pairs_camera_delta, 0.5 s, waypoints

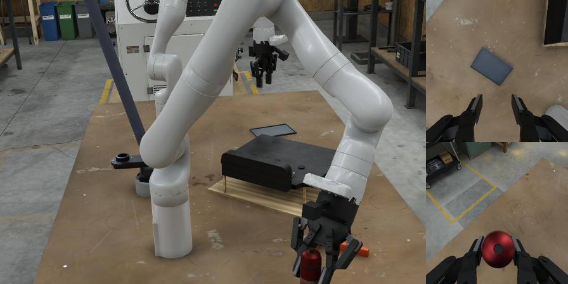R 181 232 1072, -36 93 -7, -74 -24 63, 45. L 181 -220 2100, 4 92 38, -62 32 -71, 50. Camera 814, -4 -92 -38

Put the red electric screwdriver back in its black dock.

R: position x=+0 y=-2 z=+0 rotation rx=-0.1 ry=+0.1 rz=-0.1 grip=+25 | L: position x=+0 y=+0 z=+0
